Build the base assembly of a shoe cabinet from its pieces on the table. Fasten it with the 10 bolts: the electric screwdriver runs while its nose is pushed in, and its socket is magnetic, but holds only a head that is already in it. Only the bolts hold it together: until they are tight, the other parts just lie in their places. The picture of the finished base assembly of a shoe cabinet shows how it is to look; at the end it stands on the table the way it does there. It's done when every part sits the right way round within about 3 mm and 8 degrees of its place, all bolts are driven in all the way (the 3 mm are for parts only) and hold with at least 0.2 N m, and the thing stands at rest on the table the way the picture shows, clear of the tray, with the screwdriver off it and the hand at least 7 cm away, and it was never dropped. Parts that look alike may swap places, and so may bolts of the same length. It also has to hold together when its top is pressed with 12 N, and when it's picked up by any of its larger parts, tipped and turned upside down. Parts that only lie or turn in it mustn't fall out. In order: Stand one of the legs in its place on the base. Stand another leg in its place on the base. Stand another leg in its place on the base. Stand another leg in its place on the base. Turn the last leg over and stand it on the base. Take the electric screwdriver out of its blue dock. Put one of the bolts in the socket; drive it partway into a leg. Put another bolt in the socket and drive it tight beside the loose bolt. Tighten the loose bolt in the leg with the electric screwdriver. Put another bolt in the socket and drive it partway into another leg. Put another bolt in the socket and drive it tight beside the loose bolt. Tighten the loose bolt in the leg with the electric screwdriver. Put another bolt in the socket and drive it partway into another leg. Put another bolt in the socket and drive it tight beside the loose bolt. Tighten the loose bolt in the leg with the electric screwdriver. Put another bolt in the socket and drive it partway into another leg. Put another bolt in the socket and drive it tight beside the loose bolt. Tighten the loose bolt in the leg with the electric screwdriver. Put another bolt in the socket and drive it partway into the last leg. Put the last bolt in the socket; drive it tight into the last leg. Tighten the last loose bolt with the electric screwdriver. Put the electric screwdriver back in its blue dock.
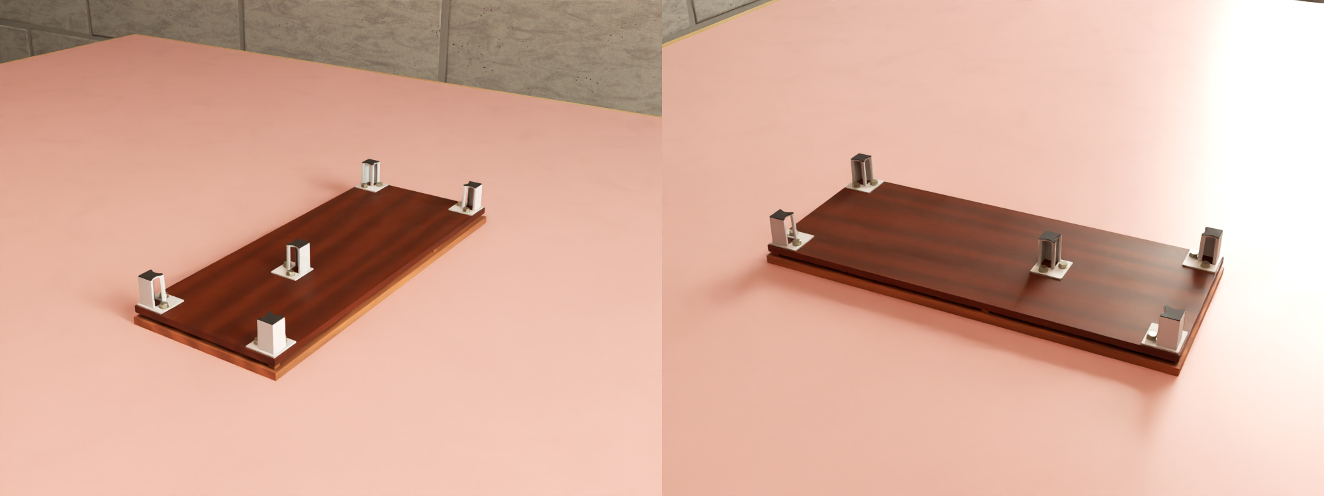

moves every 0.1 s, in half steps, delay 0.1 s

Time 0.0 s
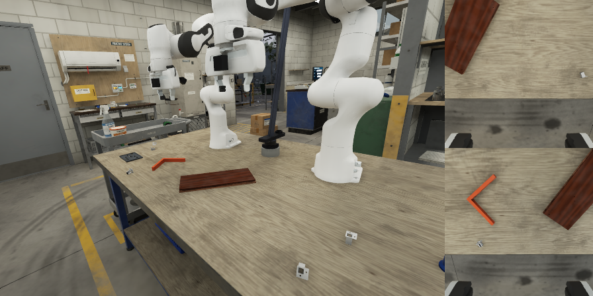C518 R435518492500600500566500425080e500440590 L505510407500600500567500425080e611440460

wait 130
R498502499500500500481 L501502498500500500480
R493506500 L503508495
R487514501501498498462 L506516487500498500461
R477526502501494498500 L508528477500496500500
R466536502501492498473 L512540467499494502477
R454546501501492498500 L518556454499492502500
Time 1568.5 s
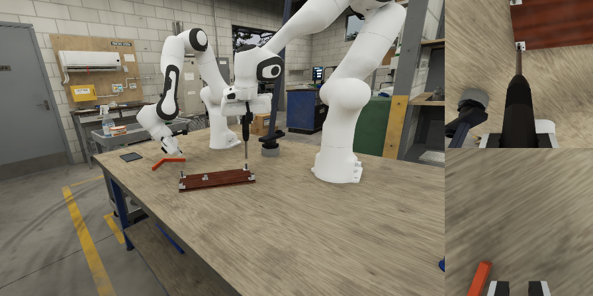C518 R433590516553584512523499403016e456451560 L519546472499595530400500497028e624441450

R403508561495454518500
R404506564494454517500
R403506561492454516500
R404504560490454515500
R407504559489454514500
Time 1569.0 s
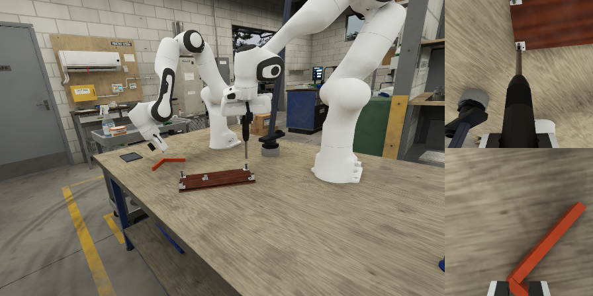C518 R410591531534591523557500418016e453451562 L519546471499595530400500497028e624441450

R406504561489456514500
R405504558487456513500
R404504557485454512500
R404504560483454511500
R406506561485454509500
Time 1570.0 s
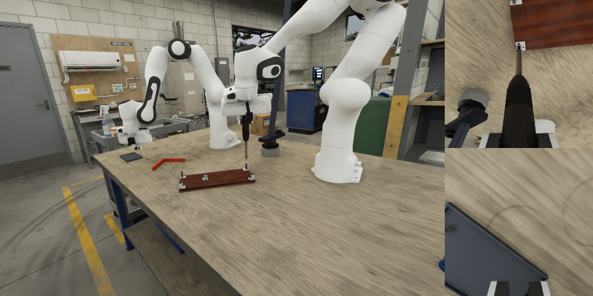C518 R361593561502599510599500487016e437458575 L519546472499595531400500497028e624441450

R438520541487472501500
R455524528490480501500
R472522518493486503500
R487520508496494502500
R496514502
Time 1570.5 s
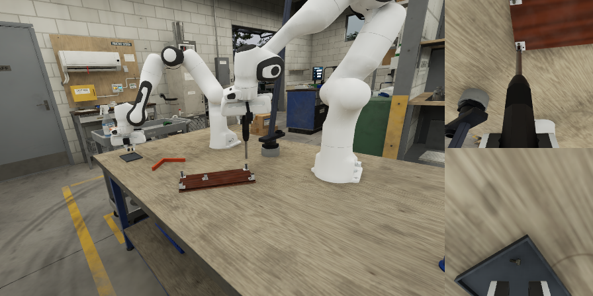C518 R346598571500600501599500512016e427466585 L519546472499595530400500497028e624441450

R500510500
hold
hold
hold
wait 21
R501502498500504500500
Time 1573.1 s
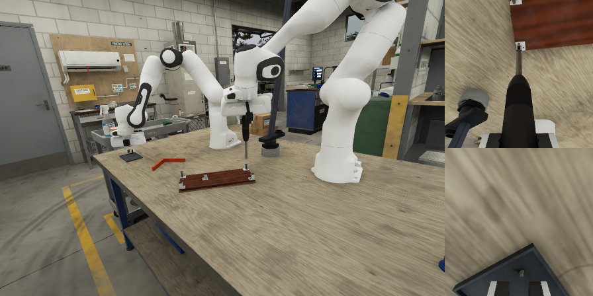C518 R346600571499600500599501512016e426467585 L519546472499595530400500497028e624441450

R499506497500508500500
R500508496498508499500e498504489
R501504498498506499500
R501500498500502500500
R499500502
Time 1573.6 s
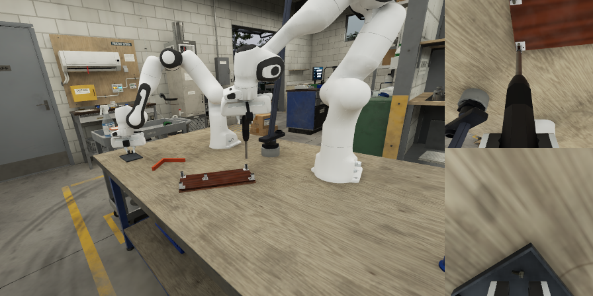C518 R346601570500600499600500507016e426468583 L519546472499595530400500498028e624441450

hold
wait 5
R500502500
hold
hold
R498502499
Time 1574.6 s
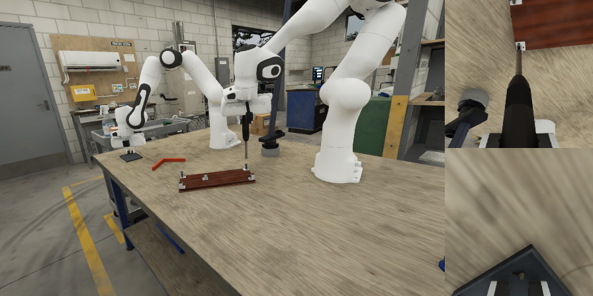C518 R346601570500600500600500507016e425468583 L519546472499595530400500497028e624441450

hold
R501502498
R500502500
R500502500
hold
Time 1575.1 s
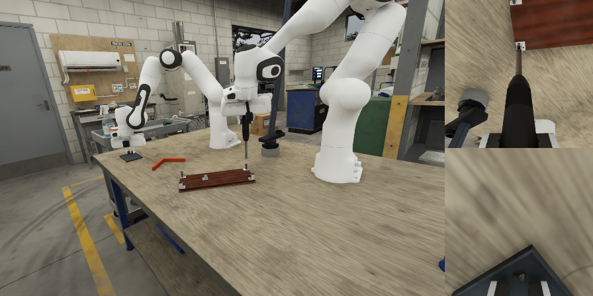C518 R346602570500600500600500507016e425468583 L519546472499595530400500497028e624441450

R500502500
hold
R502504501
hold
R500504500
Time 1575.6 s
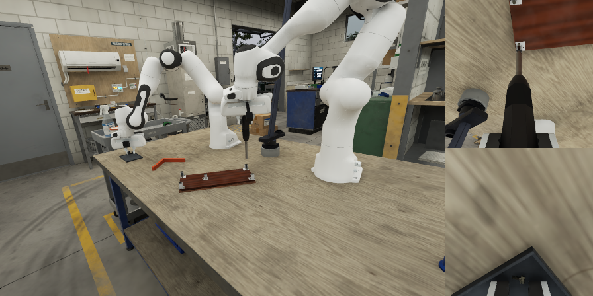C518 R346603570500600500600500507016e425469583 L519546472499595530400500497028e624441450

hold
R500502500
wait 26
R500500500500500500497
hold
hold
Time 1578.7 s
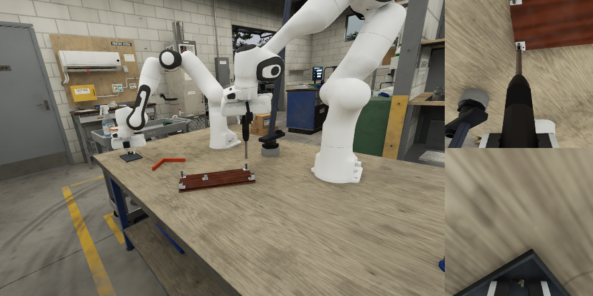C518 R346603570500600500600500507015e425469583 L519546472499595530400500497028e624441450

R500500500500500500497
hold
R500500500500500500497
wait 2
R500498500
R500494500
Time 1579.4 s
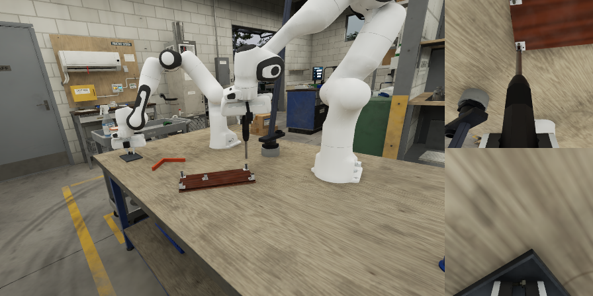C518 R346603570500600500600500507011e425469583 L519546472499595530400500497028e624441450

R499490497
R502492494
R505496489
R507500485
R506500483
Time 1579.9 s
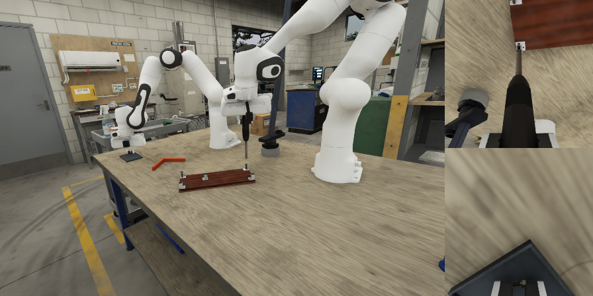C518 R346601569500600500600500507011e426468583 L519546472499595530400500497028e624441450

R504500483
R502500489
R499502497
R500504500
R500506500
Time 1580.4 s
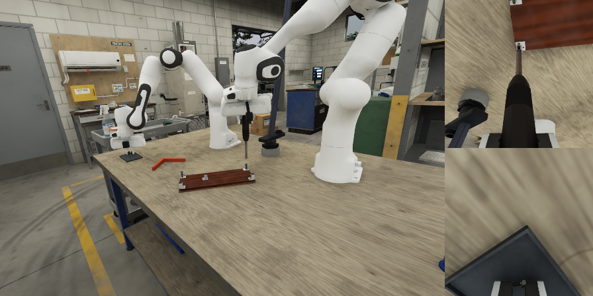C518 R347602566500600500600500507011e426468581 L519546471499595530400500497028e624441450

hold
R500504500
R500504500
hold
hold
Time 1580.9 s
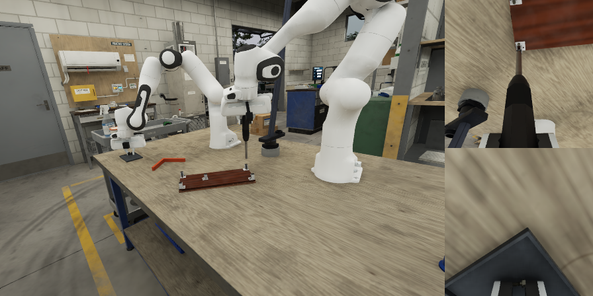C518 R347603566500600500600500507011e425468581 L519546472499595530400500497028e624441450

hold
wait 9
R500500500500500500507
hold
R500498500
R500496500
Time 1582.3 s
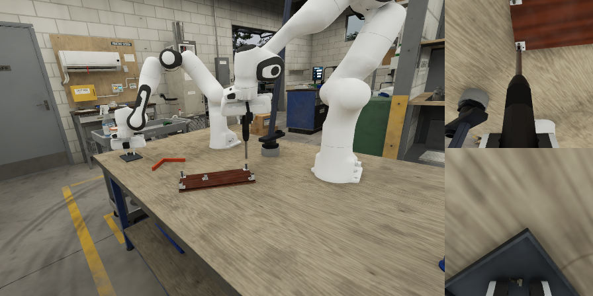C518 R347603566500600500600500507018e425468581 L519546472499595530400500497028e624441450

R498492499500506500500
R497490501500512500500
R497488501500522500500
R498488503500534500503
R496492502500546500497
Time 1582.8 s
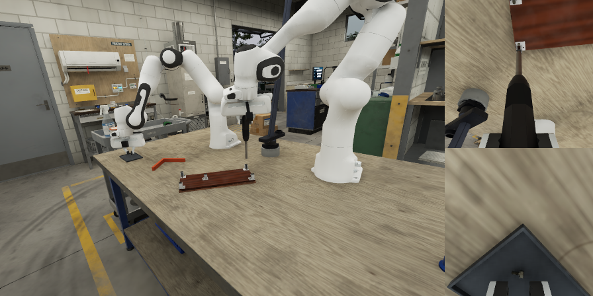C518 R347600566500600500600500491020e427467580 L519546472499595530400500497028e624441450

R496496502500554500497
R494498501500558500500
R496500502500562500500
R496500502500562500497
R497502501501562498500
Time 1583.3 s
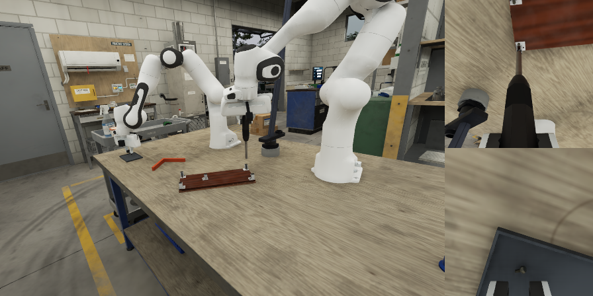C518 R346600567499600499580500441017e427467576 L519546472499595530400500497028e624441450

R496500502501562498500
R496500502502560501497
R496500502502560501500
R497502501500558500500
R496500502500554500500
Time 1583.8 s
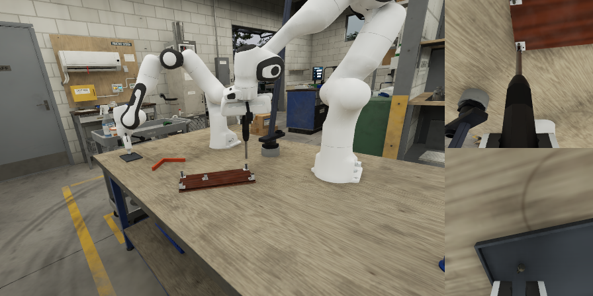C518 R345600567500600500536500407011e427468571 L519546472499595530400500497028e624441450

R496500502500546500500
R498500499501534498500
R499502502501522498503
R498500499500512500500
R498500503500506500497
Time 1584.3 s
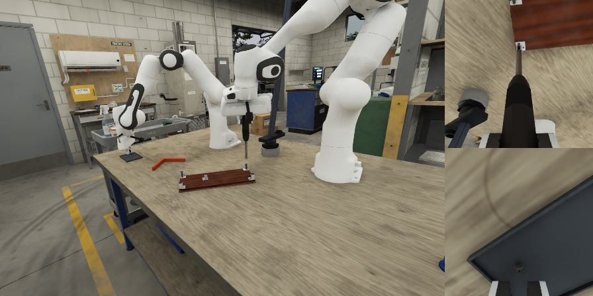C518 R344600568500600500507500400014e428469568 L519546472499595530400500497028e624441450

hold
R500500500
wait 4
R500498500500500500503
hold
R500500500
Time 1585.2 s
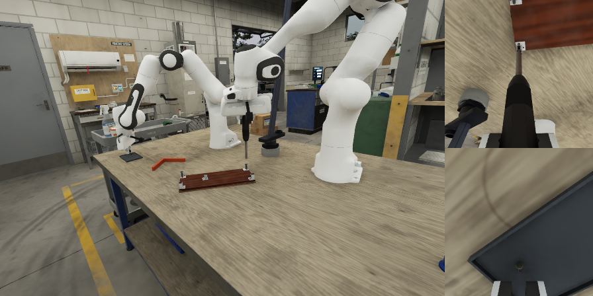C518 R344600568500600500506500400011e428469568 L519546472499595530400500497028e624441450

hold
R500500500500500500497
hold
hold
hold
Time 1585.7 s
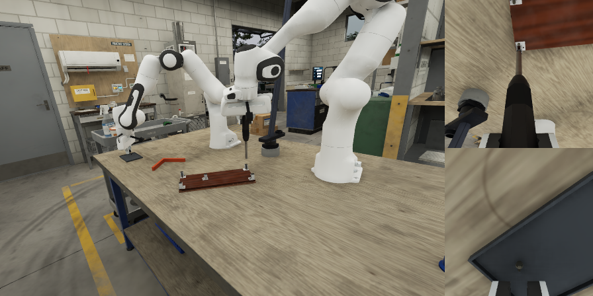C518 R344600568500600500506500400011e428469568 L519546472499595530400500497028e624441450

hold
hold
hold
R500500500500500500503
hold
hold
R500500500500500500497
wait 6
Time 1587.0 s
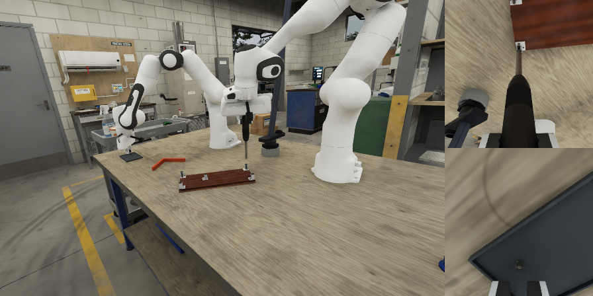C518 R344600568500600500506500400013e428469568 L519546472499595530400500497028e624441450

R500502500
R500510500
R500520500500502500500
R500520500
R500510500500502500503
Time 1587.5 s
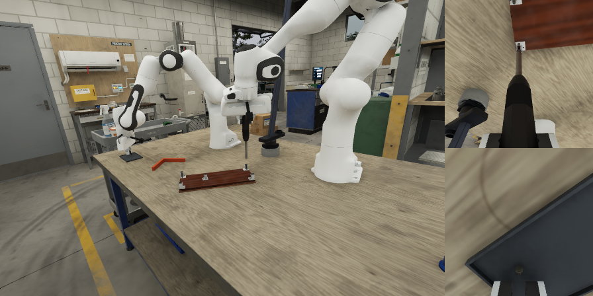C518 R344602568500600500506500400011e426471568 L519546472499595530400500497028e624441450

hold
hold
R502500501500500500497
hold
hold
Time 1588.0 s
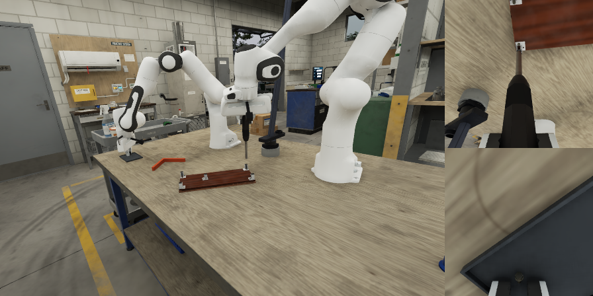C518 R344603568500600500505500400014e426471568 L519546472499595530400500497028e624441450

hold
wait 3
R500500500500500500503
hold
hold
R500500500500500500497
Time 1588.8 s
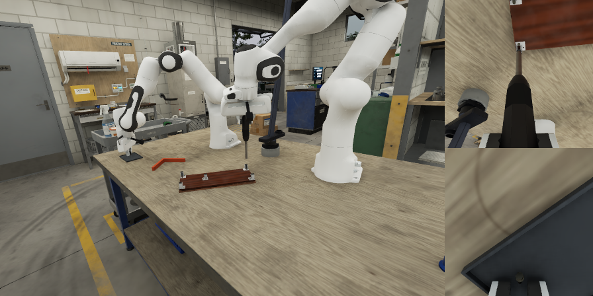C518 R344603568500600500505500400014e426471568 L519546472499595530400500497028e624441450

hold
hold
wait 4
R500500500500500500503
hold
hold
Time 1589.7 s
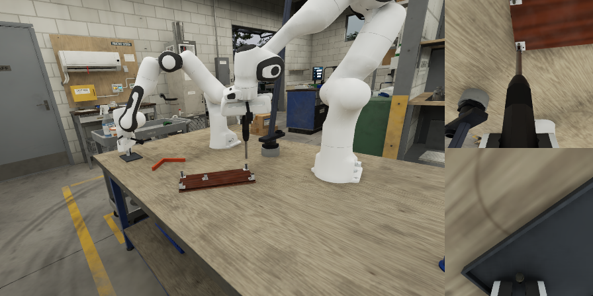C518 R344603568500600500505500400014e426471568 L519546472499595530400500497028e624441450

R500500500500500500497
hold
hold
hold
hold
R500500500500500500497
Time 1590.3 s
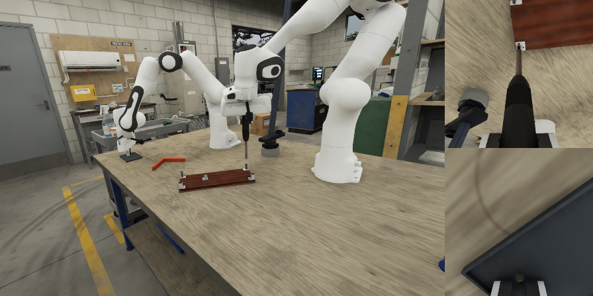C518 R344603568500600500505500400011e426471568 L519546472499595530400500497028e624441450

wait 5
R500500500500500500504
R500500500500500500504
R500500500500500500504
R500500500500500500497
hold
